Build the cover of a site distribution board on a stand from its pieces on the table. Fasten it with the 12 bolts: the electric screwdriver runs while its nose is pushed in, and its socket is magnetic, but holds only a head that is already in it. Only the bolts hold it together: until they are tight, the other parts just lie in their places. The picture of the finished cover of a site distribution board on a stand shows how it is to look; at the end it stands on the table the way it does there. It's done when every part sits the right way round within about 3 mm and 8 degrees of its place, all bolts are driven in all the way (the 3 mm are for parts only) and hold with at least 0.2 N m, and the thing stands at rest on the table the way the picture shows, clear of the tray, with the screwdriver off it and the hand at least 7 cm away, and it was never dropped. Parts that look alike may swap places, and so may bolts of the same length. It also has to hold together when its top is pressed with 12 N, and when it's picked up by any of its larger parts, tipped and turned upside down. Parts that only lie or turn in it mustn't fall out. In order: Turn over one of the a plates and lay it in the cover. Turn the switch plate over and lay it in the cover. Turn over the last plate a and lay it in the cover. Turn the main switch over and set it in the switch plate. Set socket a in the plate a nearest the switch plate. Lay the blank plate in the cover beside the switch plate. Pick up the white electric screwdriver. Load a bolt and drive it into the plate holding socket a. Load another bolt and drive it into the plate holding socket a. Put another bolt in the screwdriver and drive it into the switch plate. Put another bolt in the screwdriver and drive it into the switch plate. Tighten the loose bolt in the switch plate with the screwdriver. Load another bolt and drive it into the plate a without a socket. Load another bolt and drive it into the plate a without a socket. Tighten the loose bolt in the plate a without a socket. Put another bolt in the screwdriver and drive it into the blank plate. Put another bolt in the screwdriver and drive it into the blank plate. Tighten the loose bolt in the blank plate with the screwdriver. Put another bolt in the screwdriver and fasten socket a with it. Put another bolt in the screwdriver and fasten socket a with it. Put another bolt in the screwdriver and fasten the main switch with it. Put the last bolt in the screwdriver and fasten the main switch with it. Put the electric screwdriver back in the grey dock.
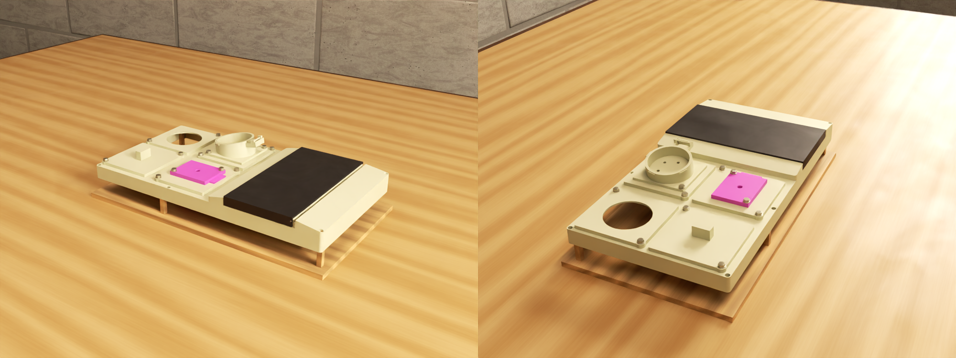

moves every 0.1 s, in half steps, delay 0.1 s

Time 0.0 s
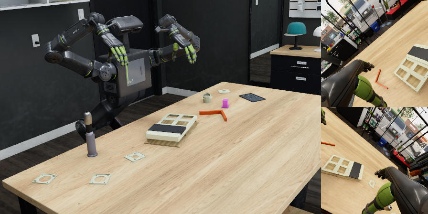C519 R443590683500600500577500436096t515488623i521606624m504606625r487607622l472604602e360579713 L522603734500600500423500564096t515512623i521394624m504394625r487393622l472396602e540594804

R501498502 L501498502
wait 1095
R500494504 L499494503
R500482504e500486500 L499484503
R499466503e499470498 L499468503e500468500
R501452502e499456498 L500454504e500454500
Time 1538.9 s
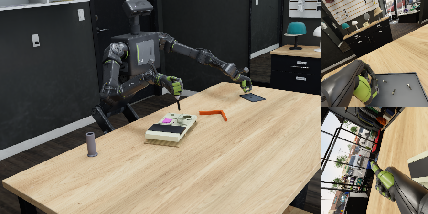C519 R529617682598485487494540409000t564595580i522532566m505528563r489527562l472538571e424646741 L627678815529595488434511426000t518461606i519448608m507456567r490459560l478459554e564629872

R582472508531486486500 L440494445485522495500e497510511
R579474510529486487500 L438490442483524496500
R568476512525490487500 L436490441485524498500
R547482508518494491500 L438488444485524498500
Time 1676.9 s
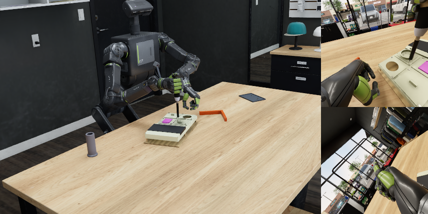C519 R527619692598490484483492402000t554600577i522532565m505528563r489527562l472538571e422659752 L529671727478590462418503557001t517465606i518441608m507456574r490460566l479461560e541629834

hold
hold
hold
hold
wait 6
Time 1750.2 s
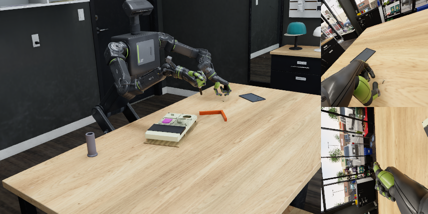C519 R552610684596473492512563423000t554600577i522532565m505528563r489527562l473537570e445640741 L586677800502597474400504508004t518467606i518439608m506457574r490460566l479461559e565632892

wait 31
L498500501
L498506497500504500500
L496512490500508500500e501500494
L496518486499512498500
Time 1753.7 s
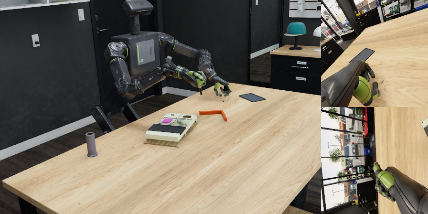C519 R552610684596473492512563423000t554600577i522532565m505528563r489527562l473537570e445641741 L585679798501597474401504511004t518467606i518439608m506457574r490460566l479461559e565632891

L496520486499512498500
L495520489500510500500
L498516492500506500500
L501512497
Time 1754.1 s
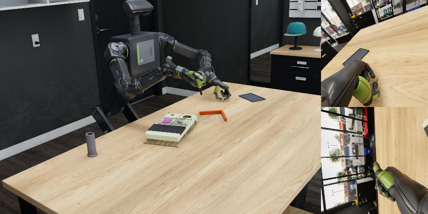C519 R552610684596473492512563423000t554600577i522532565m505528563r489527562l473537570e445641741 L585683796500597474402504518004t518467606i518439608m506457574r490460566l479461559e564633890

L500510500
L498506501
L498504501
hold
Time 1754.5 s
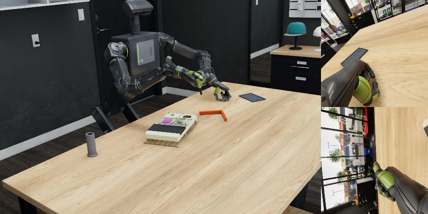C519 R552609684596473492512563423000t554600577i522532565m505528563r489527562l473537570e445641741 L585685795500596474402505519003t518466605i518439608m506457574r490460566l479461559e564634890

Lt500500501
Lt500496501i501506499
hold
L501504502
Li500505500
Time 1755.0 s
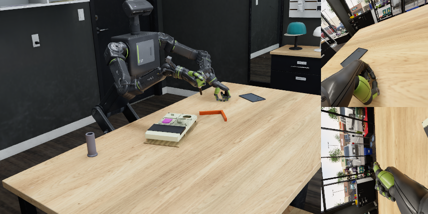C519 R552610684596473492512563423000t554600577i522532565m505528563r489527562l473537570e445641741 L585685795500596474402505519000t518463606i519444608m506457574r490460566l479461559e564634890

Lt500499501
Lt500498501
Li500502500
Lt499497501
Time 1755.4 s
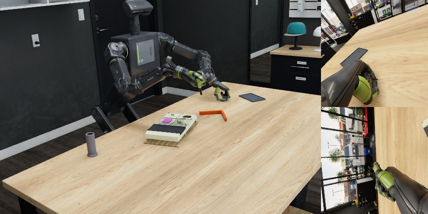C519 R552609684596473492512563423000t554600577i522532565m505528563r489527562l473537570e445641741 L585685795500596474402505519000t518462606i519448608m506457574r490460566l479461559e564634890

Lt499496501
Lt499500500
Lt500499499i501504498m500500498r500500498l500500498
Lm500500497r500500497
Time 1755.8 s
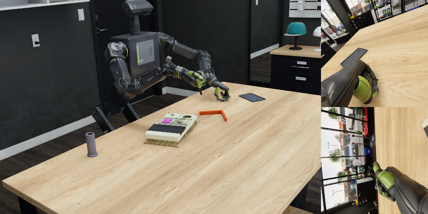C519 R552610684596473492512563423000t554600577i522532565m505528563r489527562l473537570e445641741 L585685795500596474402505519000t518461606i519448608m506457573r490460566l479460559e564634890

L500504504t501498499m500500497l500500497
L500502504t500497499m500500497r500500497
L500498504m500500497r500500497l500500498
L499492503m500500497l500499498
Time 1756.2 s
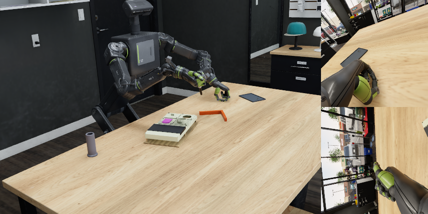C519 R552610684596473492512563423000t554600577i522532565m505528563r489527562l473537570e445641741 L585685795500597474402505519000t518462606i520449608m506456569r490460562l479460556e564634890

L499488503r499499498
L498480501
L500478500
L500480500
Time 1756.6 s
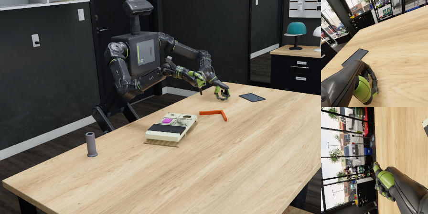C519 R552609684596473492512563423000t554600577i522532565m505528563r489527562l473537570e445641741 L585682795500597474402505519000t518462606i520449608m506457568r490459560l478459554e564633890

L499484503
Lt501497499
hold
hold
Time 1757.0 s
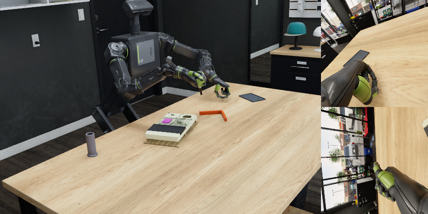C519 R552610684596473492512563423000t554600577i522532565m505528563r489527562l473537570e445641741 L585680795500597474402505519000t518462606i520449608m506457568r490459560l478459554e565632890

hold
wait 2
L498496501
L496494498497500499500
L492494491496500500500
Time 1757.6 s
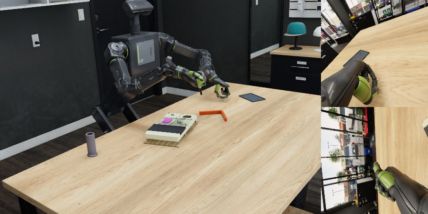C519 R552610684596473492512563423000t554600577i522532565m505528563r489527562l473537570e445641741 L585680795500596473402505519000t518462606i520449608m506457568r490459560l478459554e565632890

L484492477489500502500e501500486
L474488462485500502500
L464484449480500503500
L455482438477500505500
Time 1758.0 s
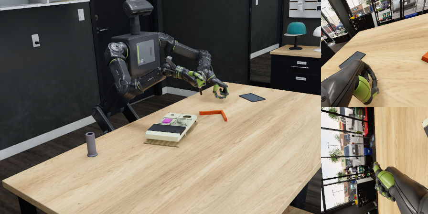C519 R552610684596473492512563423000t554600577i522532565m505528563r489527562l473537570e445641741 L580677786498593463402505518000t518462606i520449608m506457568r490459560l478459554e564634886

L452482433474500504500
L454482429473500505500e483520457
L454484429473500505500
L454488432474500504500
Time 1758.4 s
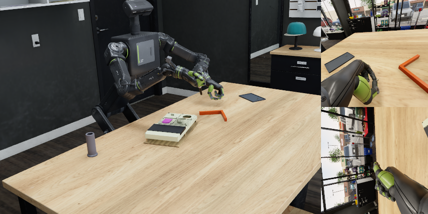C519 R552609684596473492512563423000t554600577i522532565m505528563r489527562l473537570e445641741 L570674770495584446402505517000t518462606i520449608m506457568r490459560l478459554e560639876

L448488431474500504500
L449482428472500503500e472522451
L449482428472500503500
L450482430474500504500
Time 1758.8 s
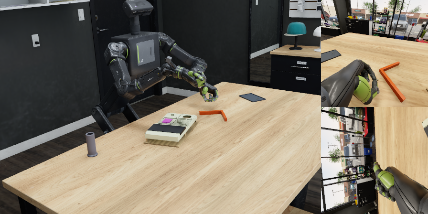C519 R552610684596473492512563423000t554600577i522532565m505528563r489527562l473537570e445641741 L559671753492571430401505516000t518462606i520449608m506457568r490459560l478459554e554644866

L453484435475500506500t501497498
L458486443477500505500e467514457
L468488459482500502500
L478490476488500500500
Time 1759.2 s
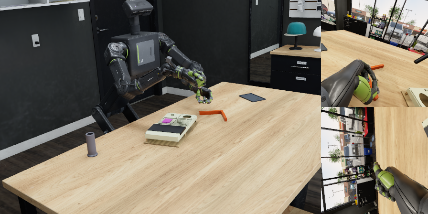C519 R552610684596473492512563423000t554600577i522532565m505528563r489527562l473537570e445641741 L551668741490560421401505516000t518462606i520449608m506457568r490459560l478459554e548648858

L488494491
L497496499
L499498503498500501500
hold
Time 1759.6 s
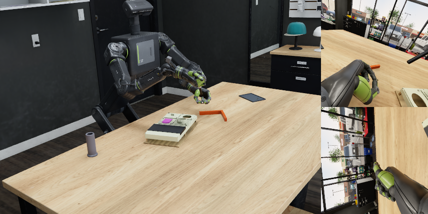C519 R552610684596473492512563423000t554600577i522532565m505528563r489527562l473537570e445641741 L549667738490557419401505515000t518462606i520449608m506457568r490459560l478459554e545649856

hold
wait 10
Li500502499
hold
hold
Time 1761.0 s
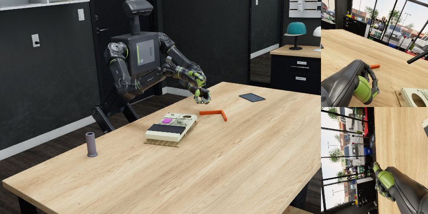C519 R552610684596473492512563423000t554600577i522532565m505528563r489527562l473537570e445641741 L549667738490557419401505515000t518462606i519449608m506457568r490459560l478459554e545649856

hold
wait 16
R500496504
R501500509
R502506515 L502498503497500499500
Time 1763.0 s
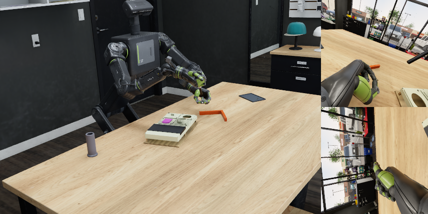C519 R552610685596473492512563423000t554600577i522532565m505528563r489527562l473537570e445641741 L549667738490557418401505515000t518462606i519449608m506457568r490459560l478459554e545649856

R504518526 L503498505494502499500
R506530536 L503500505494502499500
R509538546 L500498504496502500500
R510538550e498536527 L500498504496500500500
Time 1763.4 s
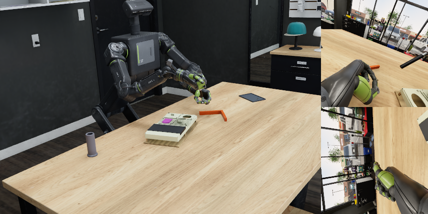C519 R554617691596473492512563423000t554600577i522532565m505528563r489527562l473537570e445647746 L549667738489554417402506516000t518462606i519449608m506457568r490459560l478459554e545650857

R507536550
R506532544e508536535
R508526535 L501496502
R508520528e513522532
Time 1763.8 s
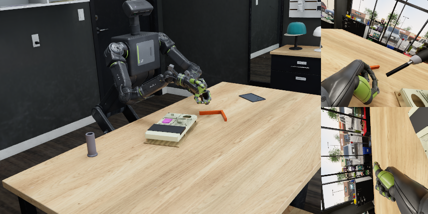C519 R555625700596473492512563423000t554600577i522532565m505528563r489527562l473537570e445655753 L549667739490553416401506516000t518462606i519449608m506457568r490459560l478459554e545650858

R503510517
R502504511
hold
hold
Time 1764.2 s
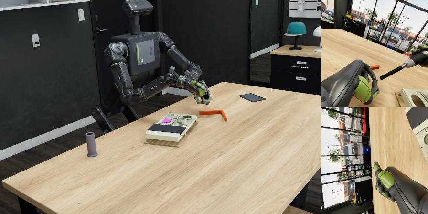C519 R556627702596473492512563423000t554600577i522532565m505528563r489527562l473537570e446657756 L549667739490553416401506516000t518462606i519449608m506457568r490459560l478459554e545650857

hold
L499496503
R499496503501502502500
hold
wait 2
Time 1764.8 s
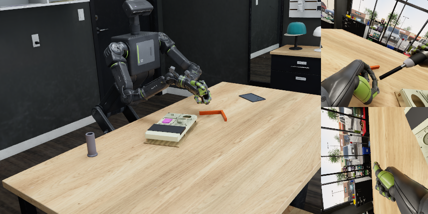C519 R556627702596473492511563423000t554600577i522532565m505528563r489527562l473537570e447657756 L549667739490553416401506516000t518462606i519449608m506457568r490459560l478459554e545650857

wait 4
Lt500496498
hold
hold
hold
Lt500497498
hold
hold
hold
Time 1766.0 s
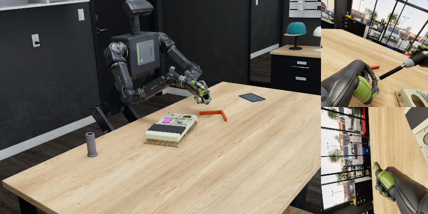C519 R556627702596473492511563423000t554600577i522532565m505528563r489527562l473537570e447657756 L549667739490553416401506516000t518462606i519449608m506457568r490459560l478459554e545650857

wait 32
L498494501
L499492498
L498492497
L499494498
L499492498
